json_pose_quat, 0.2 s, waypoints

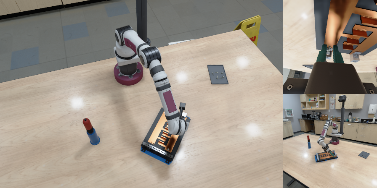R 404 160 34, -44 38 -82, -63 -77 -1, 15. Camera 839 -153 972, -57 15 -81, 29 96 -2
{"arm": {"position": [0.404, 0.160, 0.034], "rotation": [0.108, -0.898, 0.318, 0.283], "gripper": 0.015}}

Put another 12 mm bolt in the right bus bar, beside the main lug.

{"arm": {"position": [0.405, 0.159, 0.037]}}
